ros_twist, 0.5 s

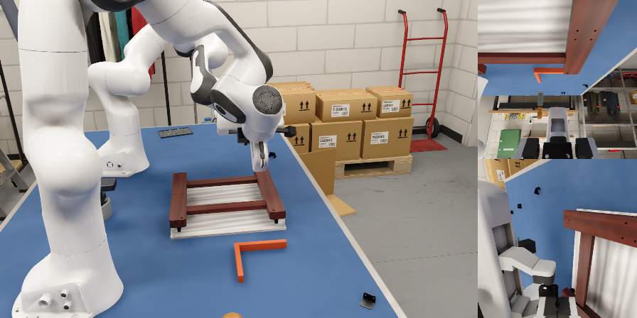R 480 -15 204, 0 77 -63, 0 -63 -77, 1. L 479 14 198, 0 -78 -63, 100 0 0, 32. Camera 319 -1138 618, 9 92 -38, 99 -11 -3

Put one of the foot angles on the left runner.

right_twist: {linear: {x: 0.000, y: 0.000, z: 0.000}, angular: {x: 0.00, y: 0.00, z: 0.00}}
right_gripper: {position: 0.000}
left_twist: {linear: {x: -0.001, y: 0.015, z: 0.010}, angular: {x: 0.00, y: 0.00, z: 0.00}}
left_gripper: {position: 0.041}
